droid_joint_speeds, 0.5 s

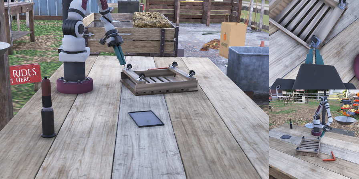R joints -63 23 133 -58 49 131, 221 172 98, 36 -34 -87, -68 -74 0, 6. Camera 271 -1607 475, 1 96 -28, 100 0 2

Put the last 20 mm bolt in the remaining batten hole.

[0.02, 0.01, 0.02, -0.03, -0.03, 0.03, 0.96]
